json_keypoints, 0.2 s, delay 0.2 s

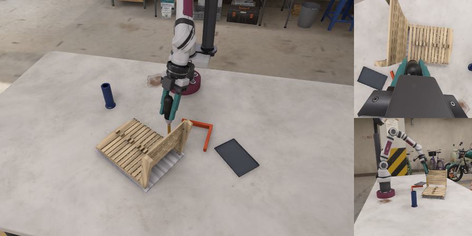R 416 26 193, 29 -16 -94, -46 -89 1, 31. Camera 993 191 765, -69 -16 -70, -22 98 -1
{"arm": {"points": [380.3, 46.1, 305.7, 427.6, 49.1, 192.6, 403.9, 3.7, 193.0]}}

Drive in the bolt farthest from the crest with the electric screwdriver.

{"arm": {"points": [380.4, 45.8, 296.1, 420.3, 35.1, 183.0, 411.0, 17.3, 183.2]}}
